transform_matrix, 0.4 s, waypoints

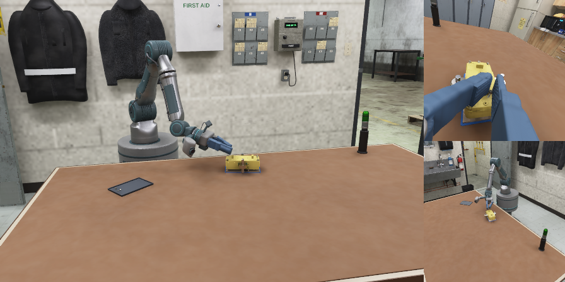R 297 592 93, 3 95 -31, 100 -4 -2, 6. Base. Camera 1638 1038 550, -89 -35 -28, -36 93 -2
matrix: 0.033 0.999 0.029 0.297 0.306 -0.038 0.951 0.592 0.951 -0.022 -0.307 0.093; gripper: 0.006
base: 0.000 0.000 0.000

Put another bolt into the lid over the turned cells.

matrix: 0.032 0.999 0.027 0.295 0.307 -0.035 0.951 0.591 0.951 -0.023 -0.308 0.081; gripper: 0.000
